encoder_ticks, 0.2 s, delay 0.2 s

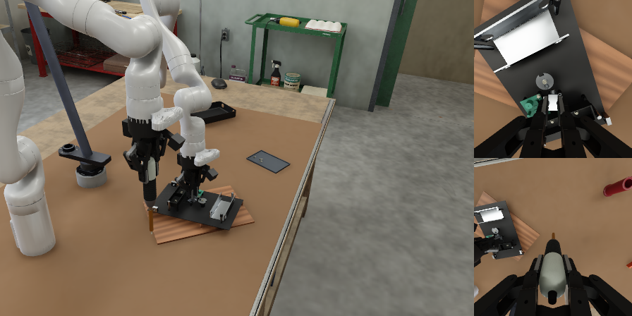R joints 11 6 3 100 0 74 -17, 401 -275 310, 0 0 -100, -14 -99 0, 30. L joints 52 39 9 98 -8 44 -16, 394 -12 78, 0 0 -100, -37 -93 0, 14. Camera 830 -972 829, -25 82 -51, 94 33 6
2174,2112,2077,3187,2043,2892,1860,30,2636,2488,2155,3165,1952,2549,1863,14

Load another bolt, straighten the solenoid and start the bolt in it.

2174,2112,2077,3186,2043,2894,1860,21,2672,2492,2210,3165,1902,2556,1765,0
